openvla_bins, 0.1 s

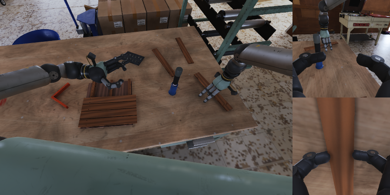R 418 -29 804, -1 52 85, -89 38 -24, 35, tips 0 -27 129, 23 89 140, 0 25 130, -23 90 140. L -91 -95 548, 99 10 -6, -11 85 -51, 49, tips 0 34 129, 23 -100 131, 0 -32 131, -23 -103 129. Base. Camera 691, 0 -52 -86

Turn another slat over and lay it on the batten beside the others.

127 121 115 129 125 128 40 128 128 128 128 128 128 128 128 128 128 128 128 129 128 128 128 128 128 100 128 128 128 128 128 128 128 128 128 128 128 128 128 128 128
